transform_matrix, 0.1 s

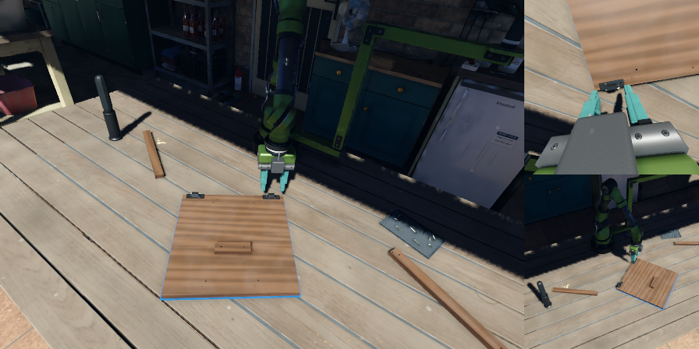R 238 135 60, 0 0 -100, 62 -78 0, 44. Camera 792 431 593, -67 -40 -62, -57 82 8
matrix: 0.785 0.620 -0.003 0.238 0.620 -0.785 0.003 0.135 0.000 -0.004 -1.000 0.060; gripper: 0.044

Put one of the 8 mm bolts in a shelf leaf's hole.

matrix: 0.784 0.620 -0.003 0.238 0.620 -0.784 0.003 0.135 -0.001 -0.004 -1.000 0.062
